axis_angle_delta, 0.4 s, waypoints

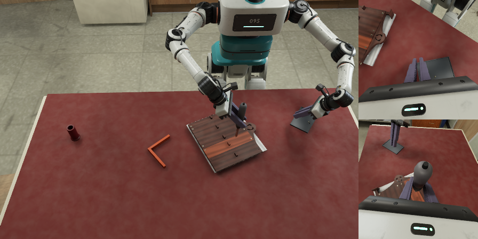R 626 -95 205, 12 64 -76, 98 -18 0, 31. L 492 216 79, -34 -41 -85, -76 64 0, 10. Base. Camera 1405 -359 1235, -61 -1 -79, 0 100 -2

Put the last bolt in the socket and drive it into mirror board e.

right position: 6.2 -7.4 -0.3; rotation: -0.02 0.01 -1.00 20.7; gripper: 0.0
left position: 0.1 5.7 -0.2; rotation: 0.49 -0.57 -0.66 27.4
base: 0.0 0.0 0.0
